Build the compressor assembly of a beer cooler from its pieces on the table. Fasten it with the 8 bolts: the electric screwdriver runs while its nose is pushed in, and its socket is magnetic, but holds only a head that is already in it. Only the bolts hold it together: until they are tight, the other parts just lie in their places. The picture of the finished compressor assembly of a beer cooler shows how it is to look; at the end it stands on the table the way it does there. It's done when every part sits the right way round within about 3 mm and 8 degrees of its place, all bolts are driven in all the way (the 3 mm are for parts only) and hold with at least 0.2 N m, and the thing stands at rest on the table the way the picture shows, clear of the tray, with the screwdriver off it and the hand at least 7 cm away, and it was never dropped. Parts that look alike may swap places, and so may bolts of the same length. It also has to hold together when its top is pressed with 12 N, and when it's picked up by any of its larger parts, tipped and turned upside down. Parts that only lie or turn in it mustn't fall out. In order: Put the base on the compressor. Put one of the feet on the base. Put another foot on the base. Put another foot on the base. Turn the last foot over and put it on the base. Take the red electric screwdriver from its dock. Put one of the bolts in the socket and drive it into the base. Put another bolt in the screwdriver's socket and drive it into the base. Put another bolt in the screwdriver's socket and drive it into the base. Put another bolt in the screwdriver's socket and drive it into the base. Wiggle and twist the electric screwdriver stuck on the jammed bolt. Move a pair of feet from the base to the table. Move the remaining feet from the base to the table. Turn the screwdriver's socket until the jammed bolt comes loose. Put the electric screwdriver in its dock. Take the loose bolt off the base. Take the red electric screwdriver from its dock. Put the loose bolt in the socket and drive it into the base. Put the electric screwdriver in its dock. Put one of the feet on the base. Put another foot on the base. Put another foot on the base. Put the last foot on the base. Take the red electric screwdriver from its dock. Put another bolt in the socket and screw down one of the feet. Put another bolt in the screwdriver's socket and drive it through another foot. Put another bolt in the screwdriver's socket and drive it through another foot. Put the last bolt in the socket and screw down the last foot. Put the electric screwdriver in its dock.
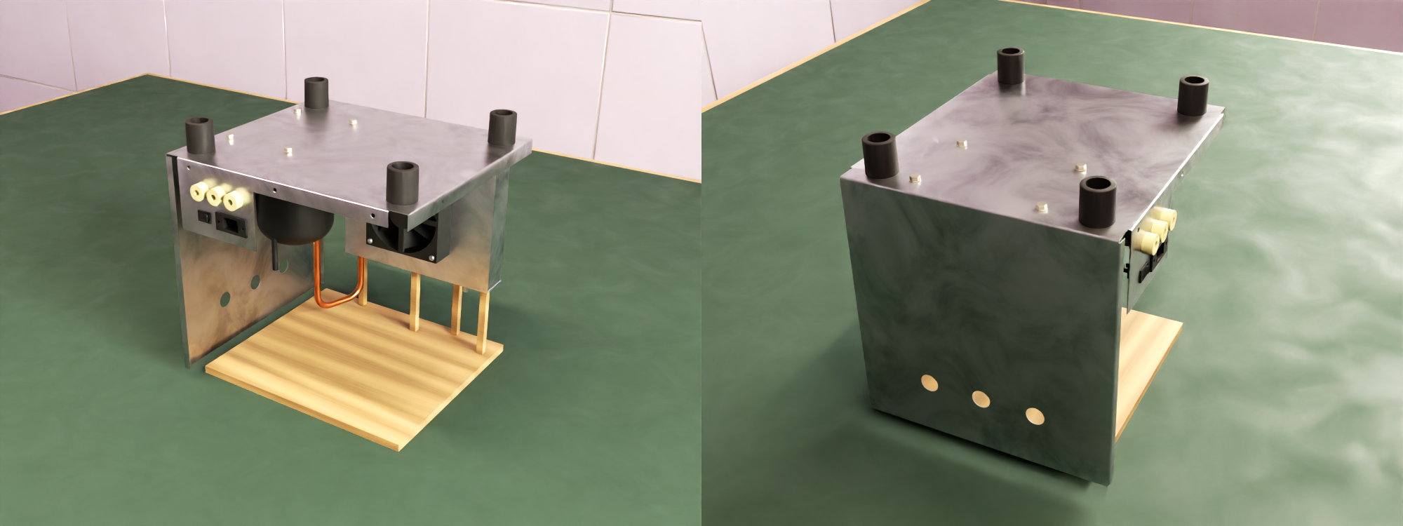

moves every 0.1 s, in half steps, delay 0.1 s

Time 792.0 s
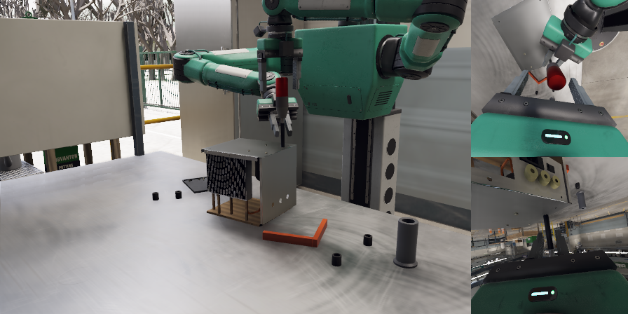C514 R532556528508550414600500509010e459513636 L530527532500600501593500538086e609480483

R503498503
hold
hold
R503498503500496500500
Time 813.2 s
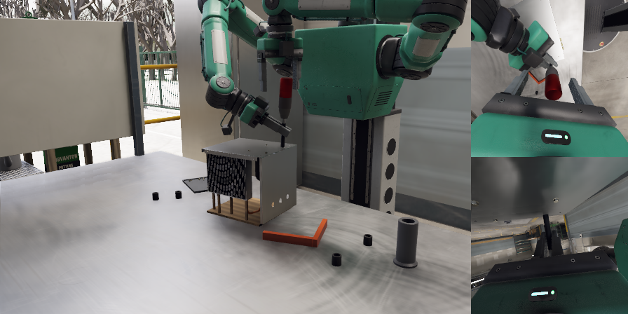C514 R536556530584551481524496597010e488463608 L530527532500600501593500538086e609480483

hold
hold
hold
hold
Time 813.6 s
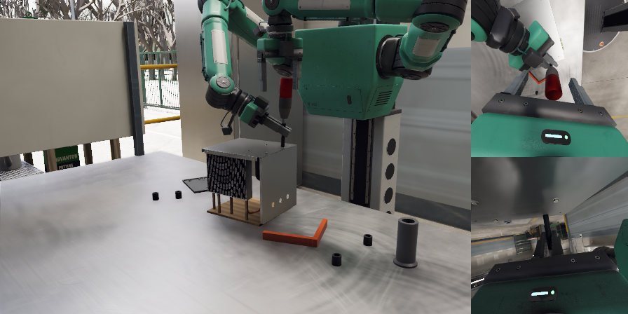C514 R536556530584551481524496597010e488463608 L530527532500600501593500538086e609480483

hold
hold
hold
R503500500499500499500
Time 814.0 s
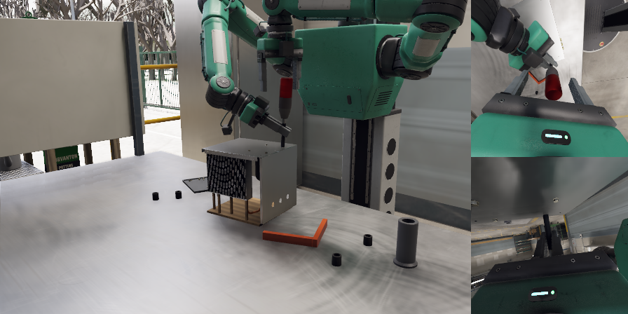C514 R536556530584551481524495597010e488463608 L530527532500600501593500538086e609480483

hold
hold
hold
R503500500500500500514
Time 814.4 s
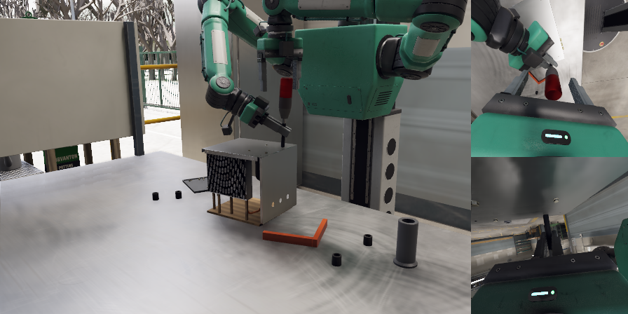C514 R536556530584551481524495597010e488463608 L530527532500600501593500538086e609480483

hold
hold
hold
R500498503499508499500
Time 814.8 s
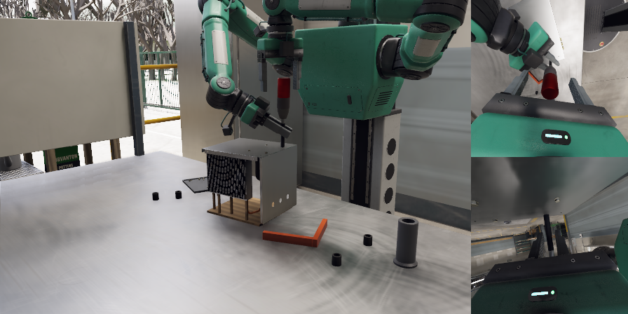C514 R536556530584551482524495597024e488463608 L530527532500600501593500538086e609480483

R499498501497520500500
R500498500497532503500
R499496499497536503500e481488530
R499496499499536501500
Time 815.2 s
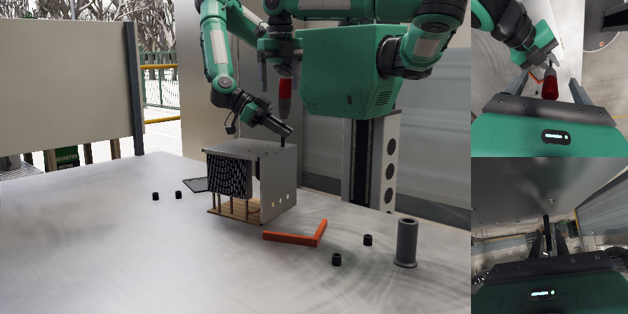C514 R536556529578551464543497590024e484461614 L530527532500600501593500538086e609480483

R499498499499534501500
R496500498497534503500
R496498498497536503500
R497498500499536501500
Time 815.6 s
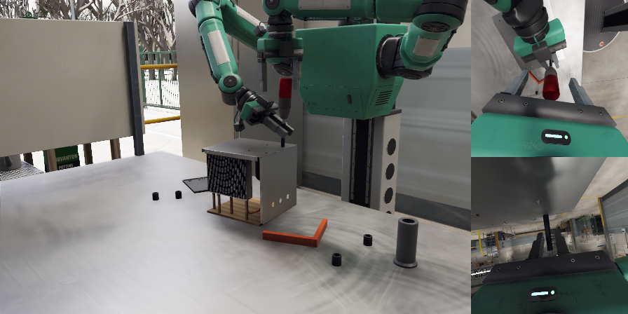C514 R535556528563552442568500573024e477463623 L530527532500600501593500538086e609480483

R497498500497536500500
R500498500496534501500
R499500501499532501500
R496500501500534503500e446676556
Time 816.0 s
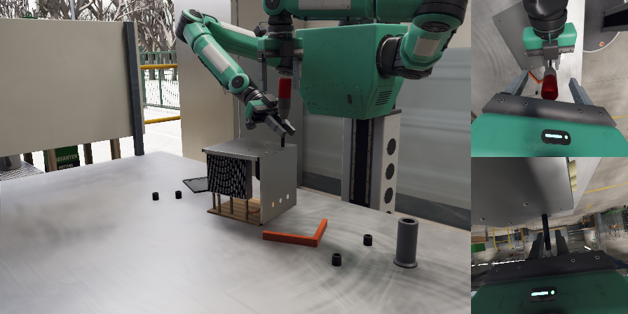C514 R535556528548551429582501557024e461488636 L530527532500600501593500538086e609480483

R494498500498536504500
R494498500497538503500
R495496497496538501500
R496500498496536501500
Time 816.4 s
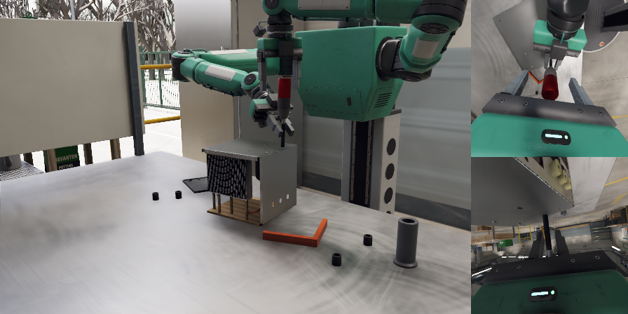C514 R533556527524551417596503529024e457517641 L530527532500600501593500538086e609481484

R499498499497536503500
R499496499497530503500
hold
hold
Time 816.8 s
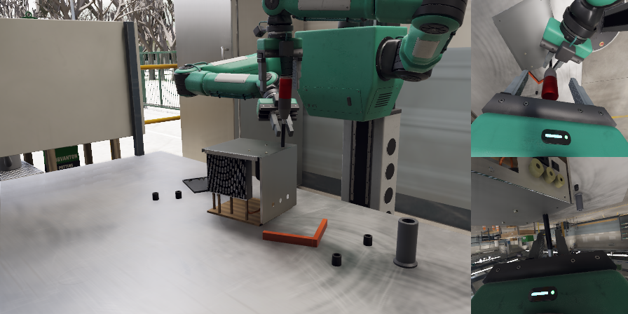C514 R532556527509550414599504513024e460526637 L530527532500600501593500538086e609481484

R500498503500500500500
R503500503500500500476
hold
hold
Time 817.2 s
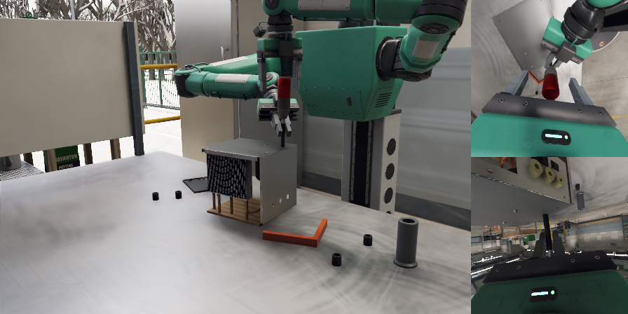C514 R532556527509550414599504513010e460526637 L529527532500600501593500538086e609481484

R501498501
hold
hold
R503498500500494500500
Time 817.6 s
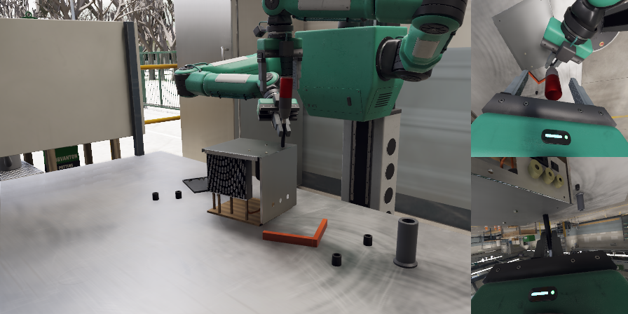C514 R532556527509550414599504513010e459526637 L530527532500600501593500538086e609481484

R506500500500478500500
R507500502499466499500
R505500503499464499500
R508500503500464500500
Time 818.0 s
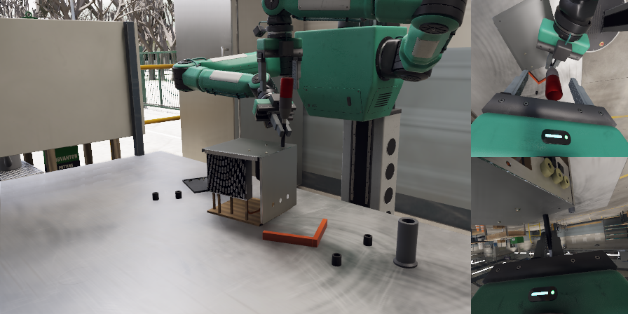C514 R533556527527550418594504533010e457518641 L529527532500600501593500538086e609481484

R508500503499462501500e499400496
R510502505500462500500
R511502503500464500500
R510502502499466499500
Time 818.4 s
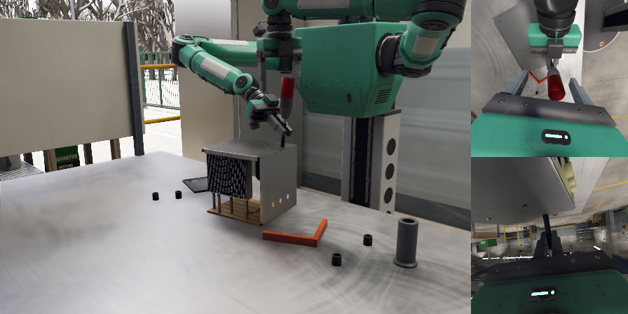C514 R534556528549550428581504559010e460490637 L529527532500600501593500538086e609479483

R505500503500466500500e585342424
R504500504501466501500
R504500504500464503500
R504500504499464501500
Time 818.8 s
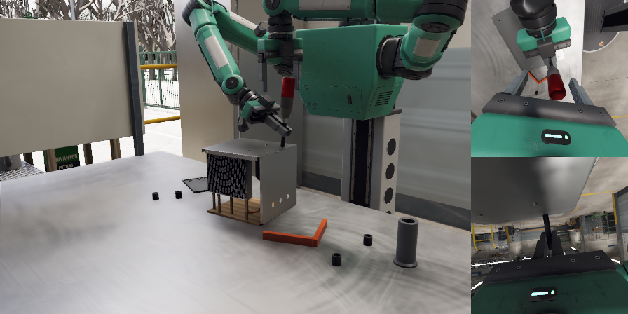C514 R535556529568549446560504580010e475464624 L530527532500600501593500538086e609480483

R504500504500462500500
R505500506501462501500
R505500506500464503500
R505500506499464501500
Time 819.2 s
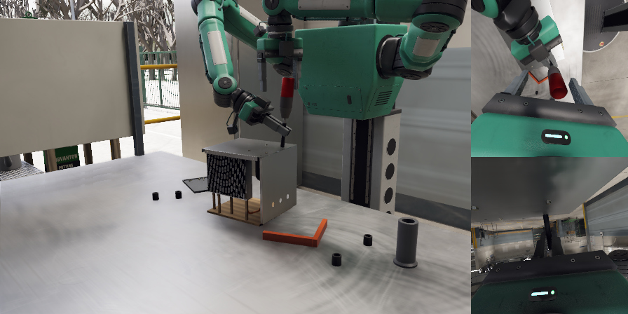C514 R535556530579550465539504592010e484461615 L530527532500600501593500538086e609480483

R503500506500464500500
R503500506500468500500
hold
hold
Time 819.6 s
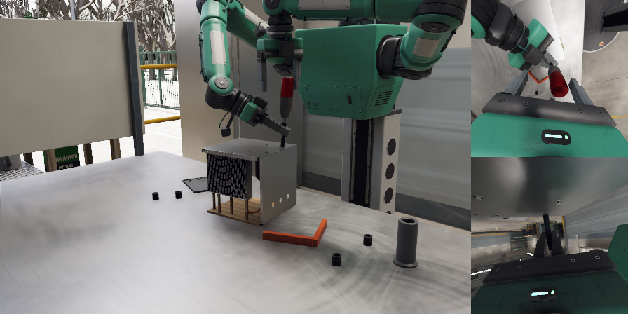C514 R535556531585550482518503598010e487464609 L530527532500600501593500538086e609480483

hold
hold
hold
hold
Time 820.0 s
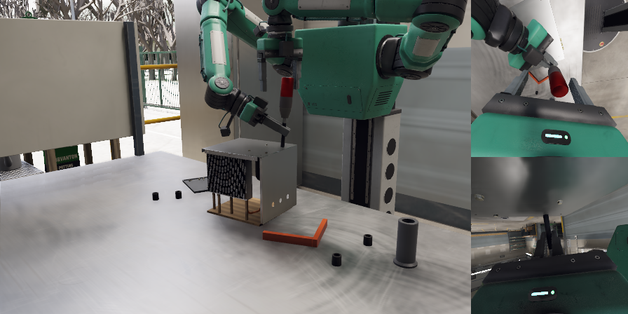C514 R535556531585550482519504598010e487463609 L530527532500600501593500538086e609480483

hold
hold
hold
hold
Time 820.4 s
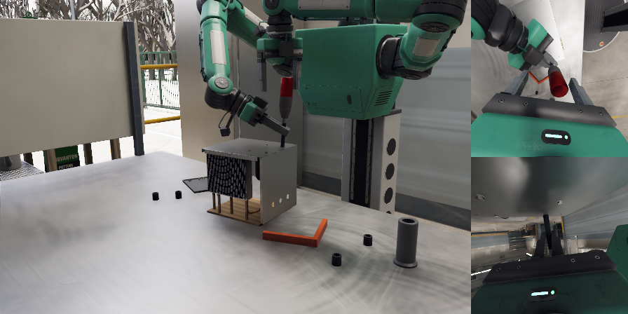C514 R535556531584551482519504598010e487463609 L530527532500600501593500538086e609480483

hold
hold
hold
hold
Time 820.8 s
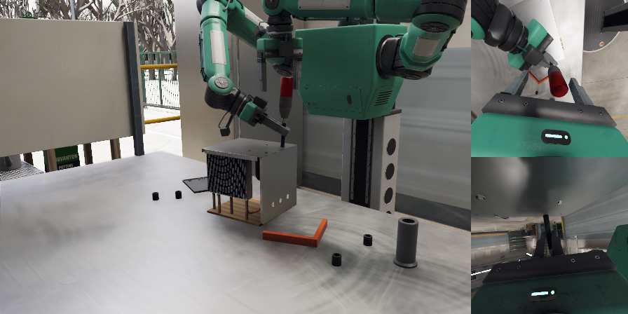C514 R535556531584550482519504598010e487463609 L530527532500600501593500538086e609480483

hold
hold
hold
hold
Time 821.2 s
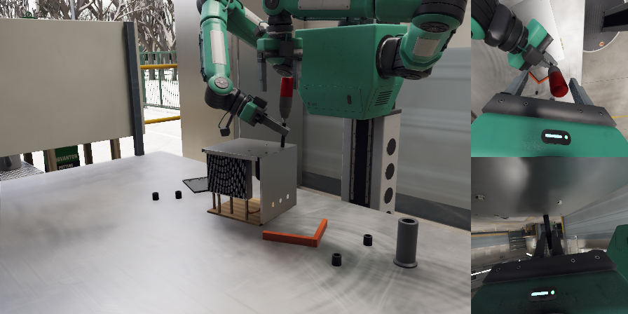C514 R535556531584551482519504598010e487463609 L530527532500600501593500538086e609480483

hold
hold
hold
R507500502499498499515
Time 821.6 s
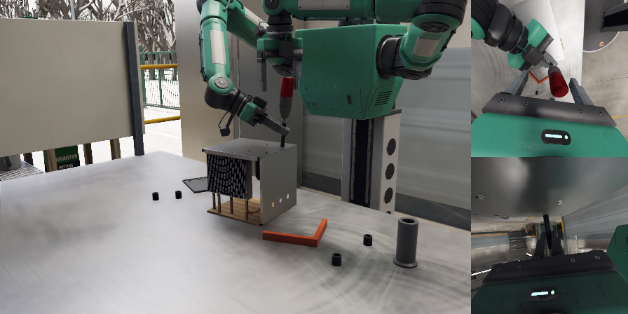C514 R535556531584550482519504598010e487463609 L530527532500600501593500538086e609480483

hold
hold
R499498501
R499498501500504500500
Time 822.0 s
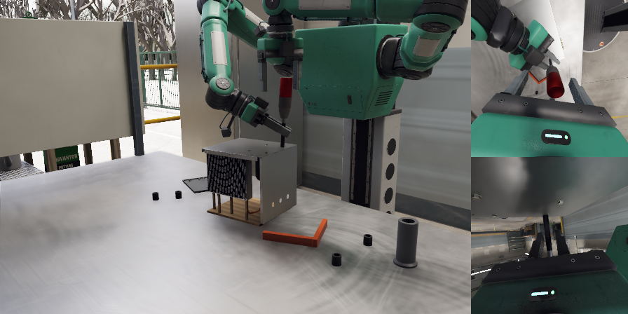C514 R536556531585550482518504598025e487464608 L530527532500600501593500538086e609480483

R500498500500518500500
R501496499499530499500
R500496500497536500500
R499498499499538501500
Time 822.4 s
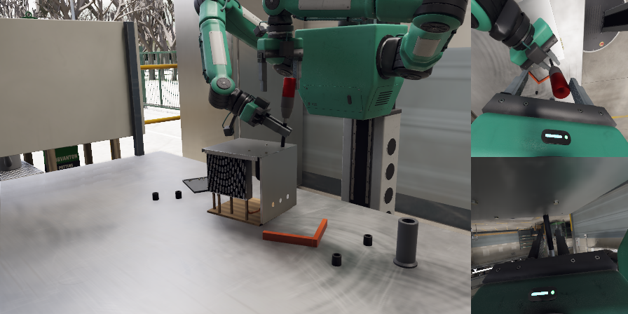C514 R536556530580550466536505593025e483462614 L530527532500600501593500538086e609480483

R497498497499536501500
R497498497499536501500
R499498499499536501500
R499498499500536500500
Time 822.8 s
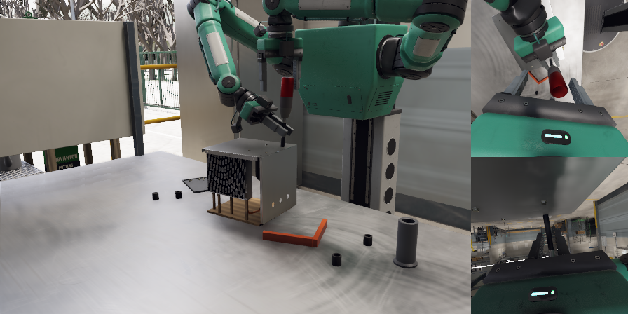C514 R535556529568550446560506580025e476464623 L530527532500600501593500538086e609480483

R499498499500538500500
R500498500499536501500
R501500501499534501500
R499502501499536501500
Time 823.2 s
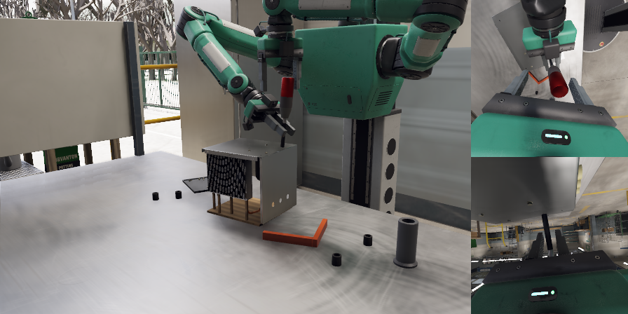C514 R536556528550550430579506561025e461486636 L530527532500600501593500538086e609480483

R493500501499538501500
R492498500499538501500
R495496497499538501500
R497498497499538501500
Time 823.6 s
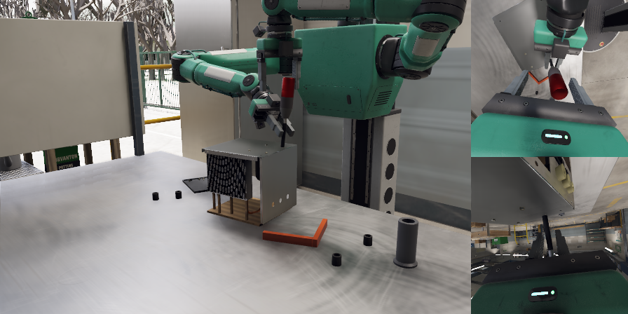C514 R533556528529550418593507537025e457517642 L530527532500600501593500538086e609480483

R499498499497538500500
R497498500497534500500
R497498500499520501500
hold
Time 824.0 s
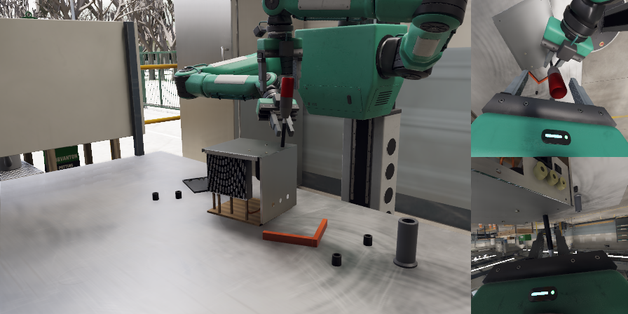C514 R533556528509549413599508515025e460528639 L530527532500600501593500538086e609480483

hold
R501500501500500500475
hold
hold
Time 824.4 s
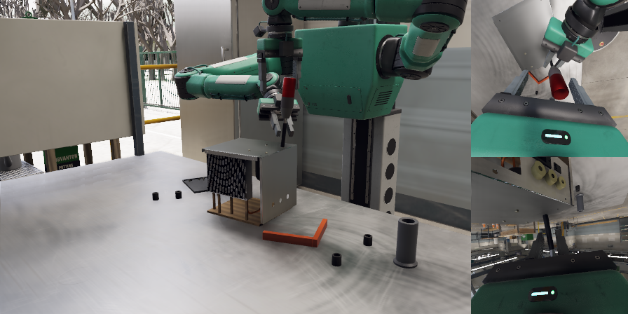C514 R533556528509549413599508515025e460528638 L530527532500600501593500538086e609480483

hold
R503498503
hold
hold
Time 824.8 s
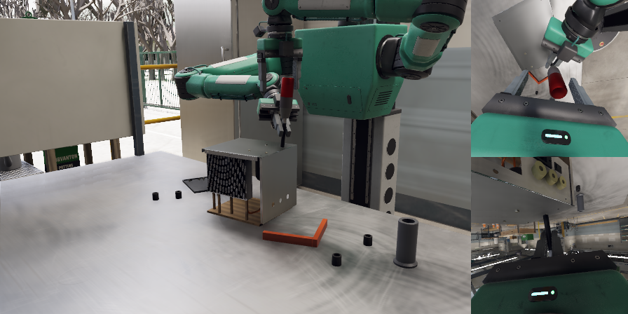C514 R532556527509549413599508515010e460528638 L529527532500600501593500538086e609480483

hold
hold
R504498502500490500500
R505498503500476500500
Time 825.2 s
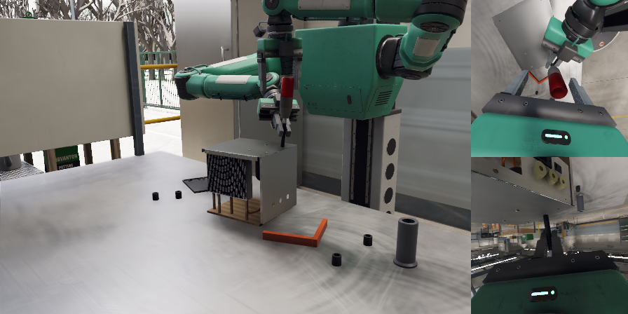C514 R533556528511549414598508517010e460527639 L529527532500600501593500538086e609480483

R507498505499466499500
R507498505500462497500
R508500506501462499500
R510500505500462500500
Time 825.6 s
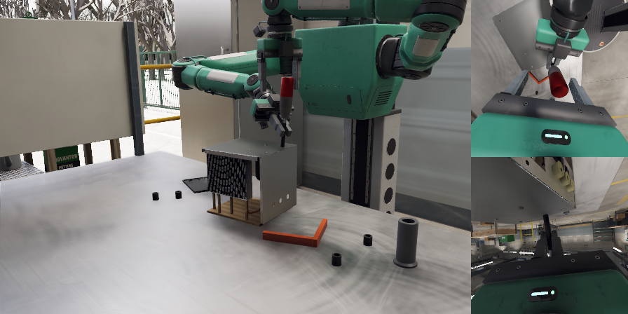C514 R534556528534549420590508543010e457514643 L529527532500600501593500538086e609480483

R510500505500464500500
R512500505501466499500
R508500503501470499500e563308430
R505500503501470499500
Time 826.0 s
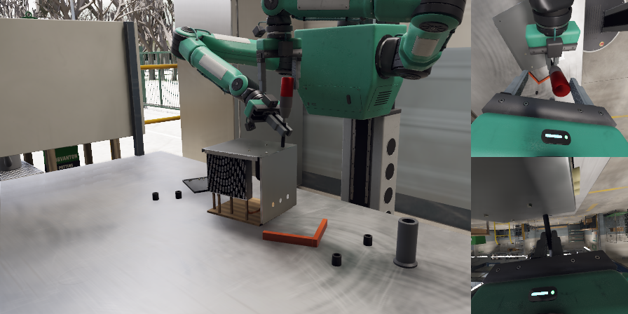C514 R534556529556548432574508566010e463482635 L529527532500600501593500538086e609480483

R505498506501466501500e586372423
R505498506501462501500
R505498506501462501500
R505500506501464501500
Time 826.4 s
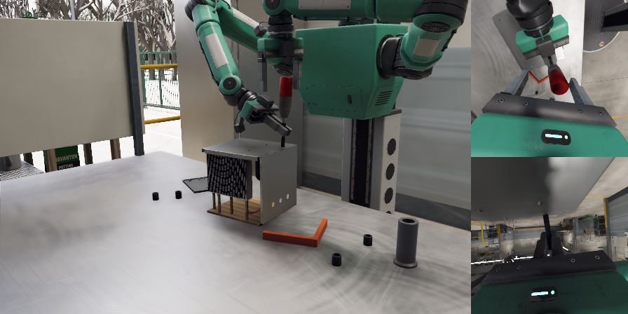C514 R535556529570549448556508582010e478462621 L530527532500600501593500538086e609480483

R504500507500462500500
R504500507500462500500
R504500507500464500500
R504500507500464500500
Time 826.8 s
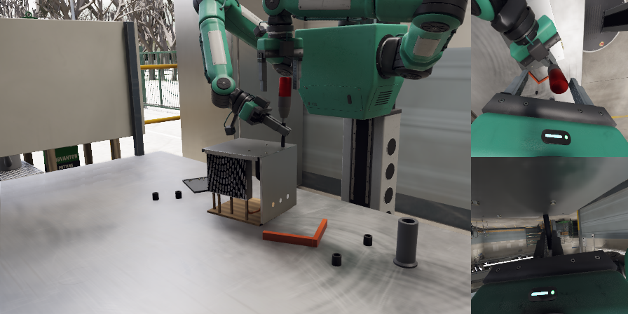C514 R535556531582549469531508595010e485462613 L530527532500600501593500538086e609480483

R502500509500468500500
R503500506499482501500
hold
hold
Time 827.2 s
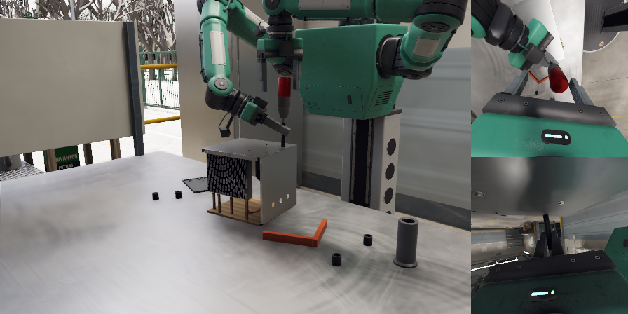C514 R535556531585549482516508598010e487463609 L530527532500600501593500538086e609480483

hold
hold
hold
hold
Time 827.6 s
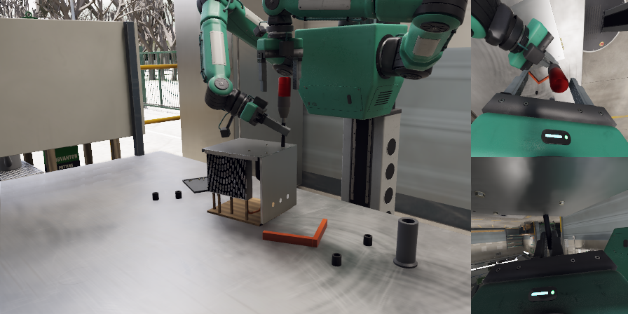C514 R535556531585549482516508598010e487463609 L530527532500600501593500538086e609480483

hold
hold
hold
hold
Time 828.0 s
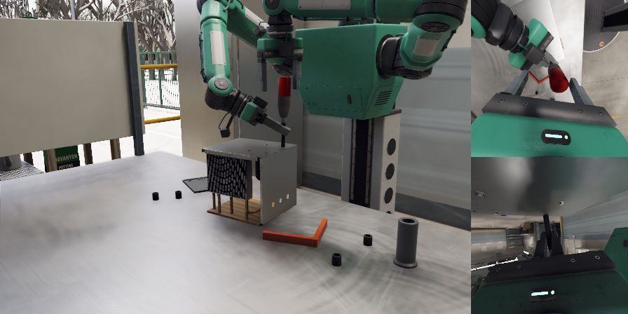C514 R535556531585549481517508598010e487463609 L530527532500600501593500538086e609480483

hold
hold
hold
hold
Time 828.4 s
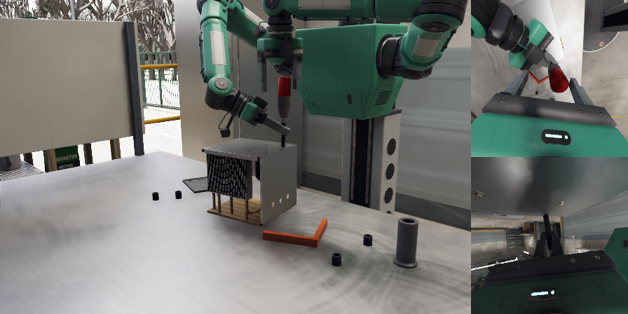C514 R535556531585549482517508598010e487463609 L530527532500600501593500538086e609480483

hold
hold
hold
hold
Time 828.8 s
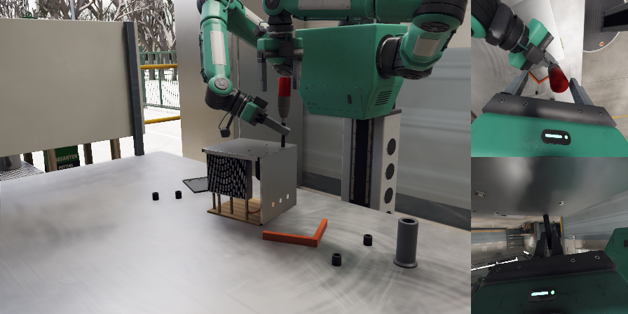C514 R535556531585549481517508598010e487463609 L530527532500600501593500538086e609480483

hold
hold
R501500501501500499515
hold
